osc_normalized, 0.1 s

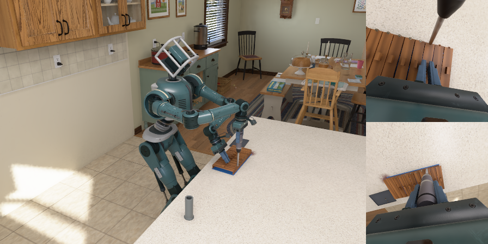R 529 -108 203, 0 0 -100, -6 -100 0, 32. L 463 -106 48, 59 -2 -80, -4 -100 0, 7. Base. Camera 1035 -1652 985, -45 80 -39, 87 49 0

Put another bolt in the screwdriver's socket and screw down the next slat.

[0.000, 0.000, 0.012, 0.000, 0.000, 0.000, 1.00, 0.000, 0.000, 0.000, 0.000, 0.000, 0.000, 1.00, 0.000, 0.000, 0.000]
